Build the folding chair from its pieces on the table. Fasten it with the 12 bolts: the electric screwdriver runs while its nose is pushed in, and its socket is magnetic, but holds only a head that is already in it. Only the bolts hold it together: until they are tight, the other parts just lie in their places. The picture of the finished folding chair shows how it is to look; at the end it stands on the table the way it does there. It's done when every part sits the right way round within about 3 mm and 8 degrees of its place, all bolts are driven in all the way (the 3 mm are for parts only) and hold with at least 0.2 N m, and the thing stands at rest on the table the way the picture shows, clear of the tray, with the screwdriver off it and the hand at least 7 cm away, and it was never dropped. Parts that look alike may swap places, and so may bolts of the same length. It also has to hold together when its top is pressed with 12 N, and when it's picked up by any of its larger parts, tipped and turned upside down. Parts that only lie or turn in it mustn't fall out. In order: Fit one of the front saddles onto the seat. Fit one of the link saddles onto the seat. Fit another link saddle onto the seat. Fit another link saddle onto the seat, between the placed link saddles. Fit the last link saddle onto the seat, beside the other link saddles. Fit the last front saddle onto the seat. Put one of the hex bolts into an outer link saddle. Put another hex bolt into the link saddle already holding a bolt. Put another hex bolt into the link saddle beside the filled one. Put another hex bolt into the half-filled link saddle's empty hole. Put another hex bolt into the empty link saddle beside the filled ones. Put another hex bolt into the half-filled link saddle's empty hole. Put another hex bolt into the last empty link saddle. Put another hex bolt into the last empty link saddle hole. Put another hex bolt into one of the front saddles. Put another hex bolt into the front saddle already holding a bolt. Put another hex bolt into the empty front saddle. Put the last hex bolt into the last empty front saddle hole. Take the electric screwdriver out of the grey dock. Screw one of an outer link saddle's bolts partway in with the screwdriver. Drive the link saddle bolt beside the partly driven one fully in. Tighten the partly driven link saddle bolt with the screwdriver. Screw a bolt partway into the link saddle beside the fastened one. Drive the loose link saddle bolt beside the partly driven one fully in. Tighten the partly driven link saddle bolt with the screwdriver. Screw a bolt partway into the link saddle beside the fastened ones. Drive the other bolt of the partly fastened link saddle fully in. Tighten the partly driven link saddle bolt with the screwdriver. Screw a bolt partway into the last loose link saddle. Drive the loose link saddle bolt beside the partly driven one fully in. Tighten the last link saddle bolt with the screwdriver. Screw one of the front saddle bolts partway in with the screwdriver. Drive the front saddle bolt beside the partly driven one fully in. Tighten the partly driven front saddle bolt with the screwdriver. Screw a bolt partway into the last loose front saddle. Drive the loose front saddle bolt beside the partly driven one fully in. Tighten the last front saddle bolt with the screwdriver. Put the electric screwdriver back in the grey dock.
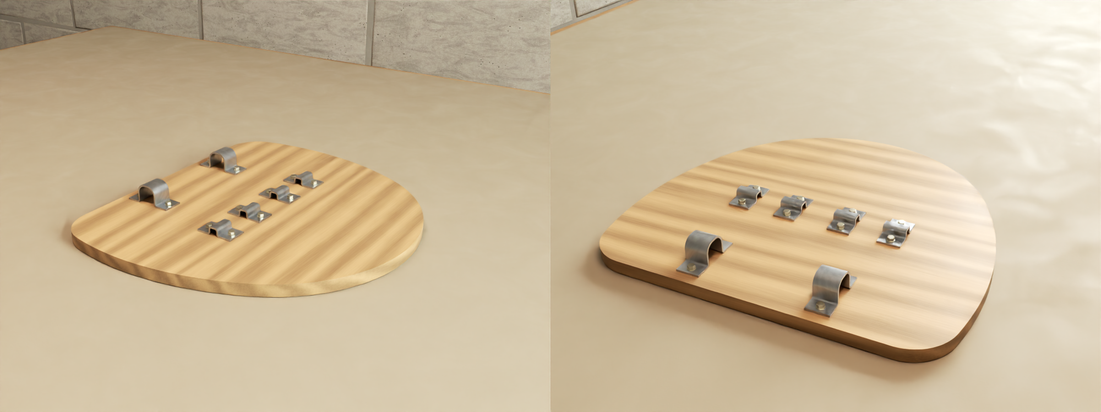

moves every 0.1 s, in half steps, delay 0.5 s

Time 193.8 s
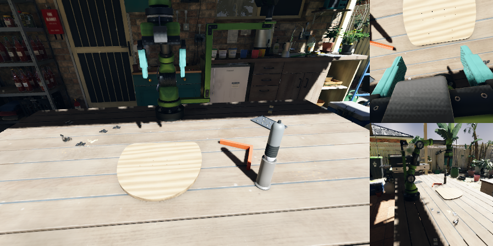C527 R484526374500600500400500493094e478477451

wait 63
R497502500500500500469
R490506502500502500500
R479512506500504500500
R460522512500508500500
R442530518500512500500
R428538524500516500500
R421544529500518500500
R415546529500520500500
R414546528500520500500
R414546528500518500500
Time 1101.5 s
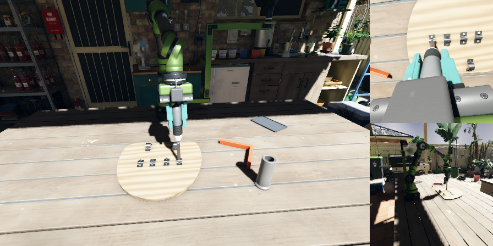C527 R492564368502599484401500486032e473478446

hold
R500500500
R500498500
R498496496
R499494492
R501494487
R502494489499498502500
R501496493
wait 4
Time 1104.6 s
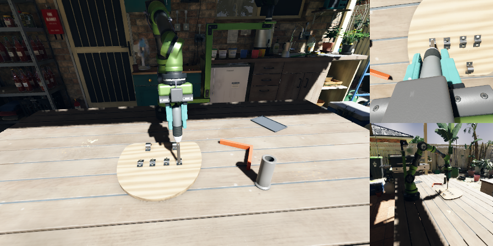C527 R492564365503599483401501485032e472479444

hold
hold
hold
hold
hold
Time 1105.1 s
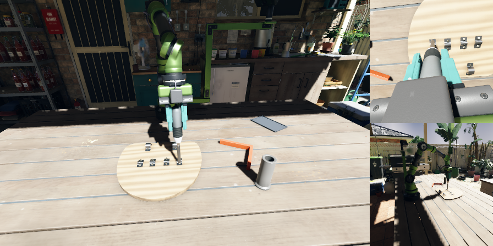C527 R492564365503598483401501485032e472479444

Re514500499
R504504495506500505500
R515504483515500510500
R518506473521500513500
R521508470522500514500
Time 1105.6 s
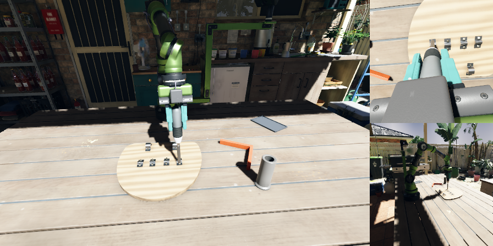C527 R492564365503598483401501485032e472479445

R519510472522500514500
R517512472524500515500
R513514477518500510500
R505512488508500507500
R500510497
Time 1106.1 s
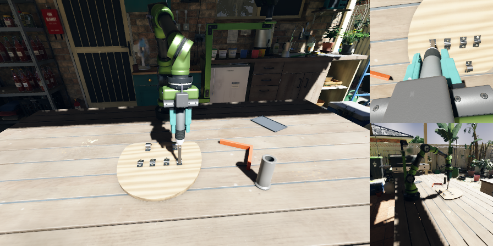C527 R496565359493600498401493485032e477485434

R500508500
hold
R498506499
R493502502493500496500
R487496515485500490500
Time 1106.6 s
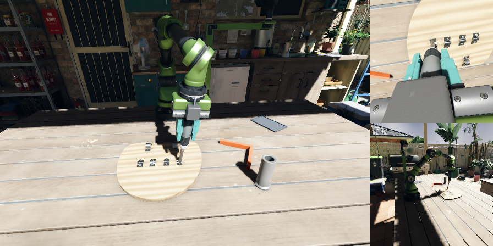C527 R498567356486599510402488484032e482494422

R482492524478498486500
R481494528477498487500
R479496530477500487500
R479500530477500487500
R482502524482500490500
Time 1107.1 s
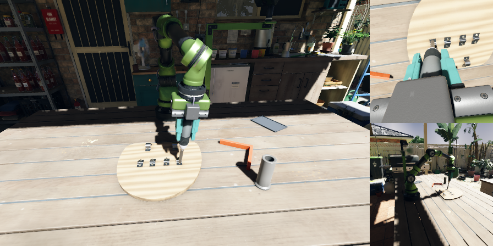C527 R497567357490599505402491485032e480490426

R491502511491500498500
hold
R497504500
hold
hold
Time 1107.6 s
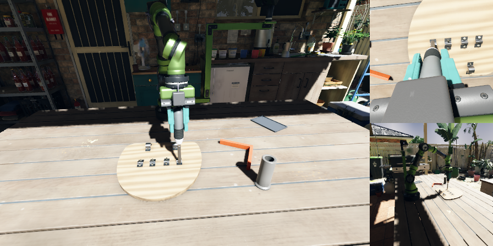C527 R493565365503599484401501485032e474479444

hold
hold
hold
hold
hold
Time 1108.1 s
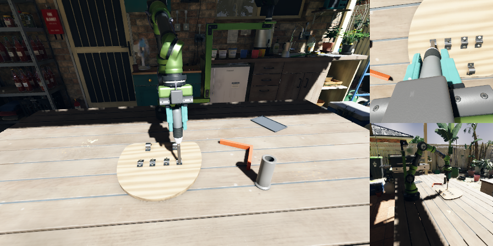C527 R492565365503599483401501485032e474479445

hold
R499504502
R513504501502500513500
R530502500503500524500
R538504499503500530500
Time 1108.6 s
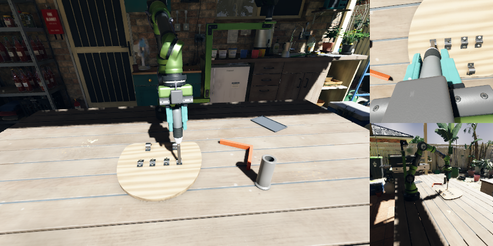C527 R492565365503599483401501485032e474479445

R538508499503500530500
R537512498503500530500
R537514498503500527500
R524514497501500514500
R508512499500500503500
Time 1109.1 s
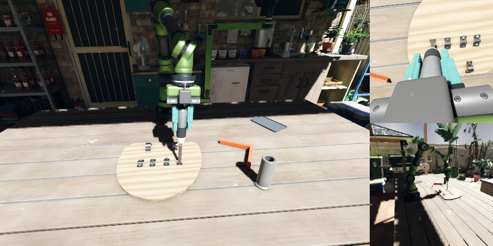C527 R499565365486598485402484485032e479480442

R503508500
hold
hold
R500504497
R490500499499500483500
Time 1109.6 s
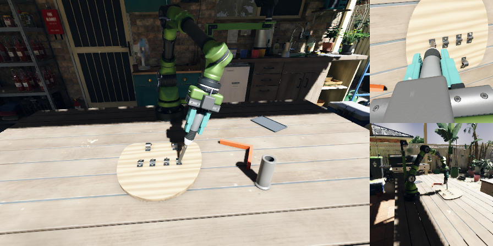C527 R504567364469594486407467485032e487485435

R475494502497500473500
R468492503497500468500
R466494502498498466500
R463496502497498468500
R466498502497500470500
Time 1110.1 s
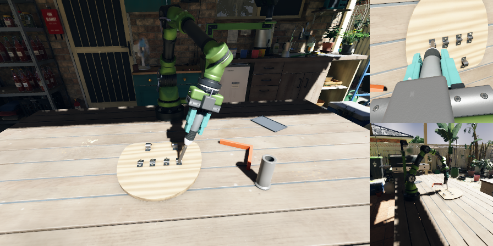C527 R503567364472595486406470485032e486484436

R476500500499500480500
hold
R499502502500500500500
hold
hold
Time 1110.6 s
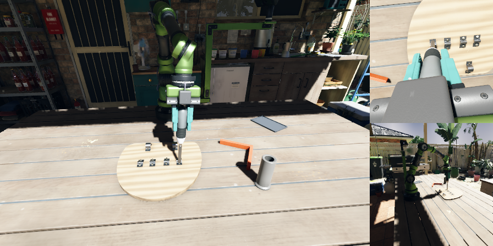C527 R494565365500599484401497485032e475479444

hold
hold
hold
R500504500
hold
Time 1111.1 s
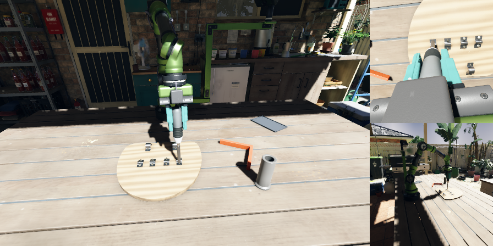C527 R492565365503599483401500485032e474479445

hold
hold
hold
R499504502
R497506503
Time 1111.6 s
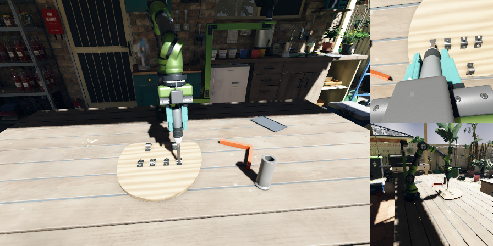C527 R492565365503599484401500485032e474479444

R496508502
hold
R497506497
R500506497
hold
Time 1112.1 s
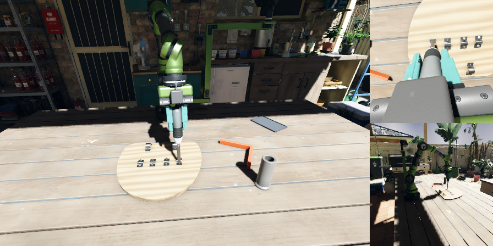C527 R492565365503599483401501485032e474479445

hold
R500506500
R500506503
R497506503
R497502503
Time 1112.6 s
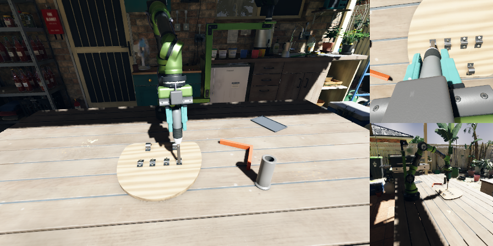C527 R492565365503599484401501485032e474479444

R497500500
R500500500
hold
hold
hold
hold
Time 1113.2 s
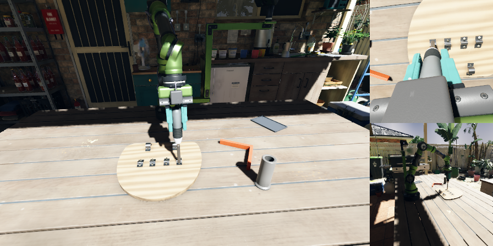C527 R492565365503599483401501485032e474479445

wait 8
R498506499
R498508499
R500510500
hold
R499508502
hold
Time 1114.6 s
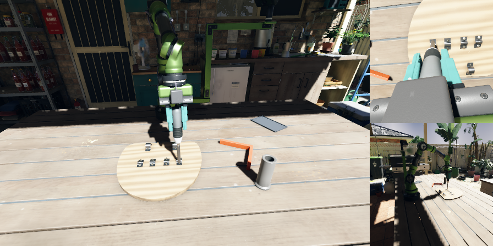C527 R492565365503599484401501485032e474479444

hold
hold
hold
hold
hold
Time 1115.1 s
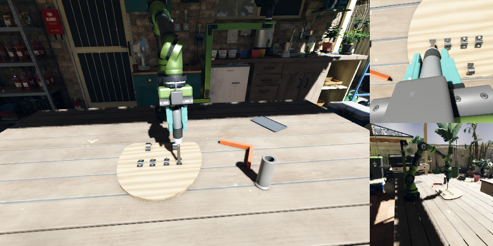C527 R492566365503599484401501485032e474479444

hold
R500504500
R500500500
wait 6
R498502499
R497500500
hold
R498502499
hold
R500502500
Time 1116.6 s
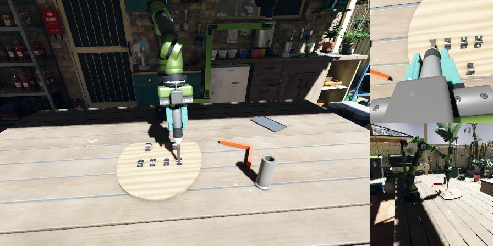C527 R492565365503599484401500485032e474479444

R502502501
R500502503
hold
R497502503
R496502502
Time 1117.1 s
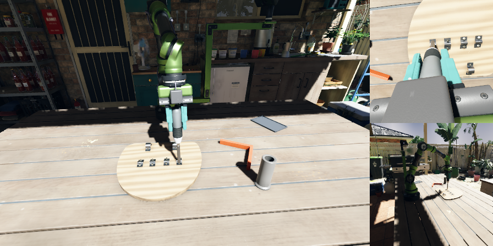C527 R492565365503599484401501485032e474479444

hold
R496504499
R497504497
hold
R500502497
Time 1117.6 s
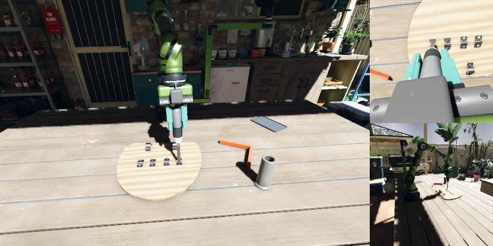C527 R492565365503599483401501485032e474479445

R500502500
hold
hold
hold
hold
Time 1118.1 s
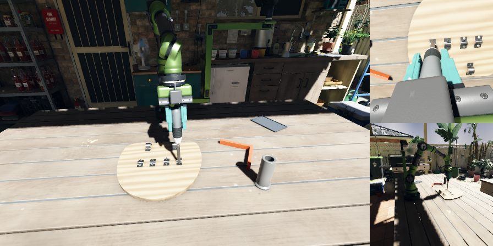C527 R492565365504599484401501485032e474479444

hold
hold
R500504500
R500506500
R500510500
R500510500
R500508500
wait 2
